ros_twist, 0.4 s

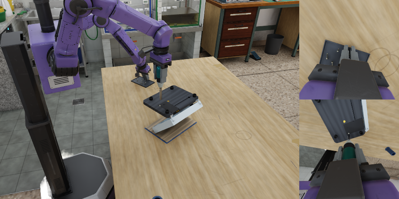R 450 -370 324, -1 0 -100, 17 -98 0, 36. L 631 184 20, 35 21 -91, 52 -85 0, 9. Base. Camera 7 -1210 827, 35 76 -55, 90 -43 -1

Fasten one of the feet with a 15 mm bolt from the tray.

right_twist: {linear: {x: 0.000, y: 0.000, z: 0.000}, angular: {x: 0.00, y: 0.00, z: 0.00}}
right_gripper: {position: 0.026}
left_twist: {linear: {x: 0.001, y: -0.001, z: 0.000}, angular: {x: 0.00, y: 0.00, z: 0.00}}
left_gripper: {position: 0.000}
cmd_vel: {linear: {x: 0.000, y: 0.000}, angular: {z: 0.000}}
